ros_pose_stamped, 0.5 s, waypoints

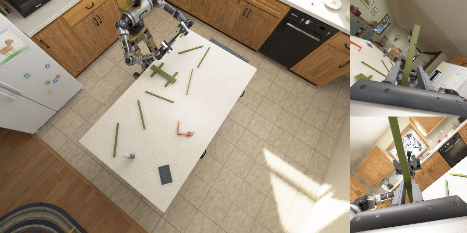R 472 -13 284, 8 99 15, 87 0 -50, 17. L 501 33 336, 13 -96 23, -87 0 50, 44. Base. Camera 1098 -901 1364, -15 26 -95, 80 59 4
right_pose: {position: {x: 0.4715, y: -0.0132, z: 0.2845}, orientation: {x: -0.579, y: -0.300, z: -0.404, w: 0.641}}
right_gripper: {position: 0.0166}
left_pose: {position: {x: 0.5011, y: 0.0326, z: 0.3358}, orientation: {x: 0.560, y: -0.269, z: 0.432, w: 0.654}}
left_gripper: {position: 0.0436}
base: {forward: 0.0000, left: 0.0000, turn_left: 0.000}

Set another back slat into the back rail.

right_pose: {position: {x: 0.4715, y: -0.0131, z: 0.2847}, orientation: {x: -0.579, y: -0.300, z: -0.405, w: 0.641}}
right_gripper: {position: 0.0000}
left_pose: {position: {x: 0.4986, y: 0.0810, z: 0.3366}, orientation: {x: 0.559, y: -0.269, z: 0.432, w: 0.654}}
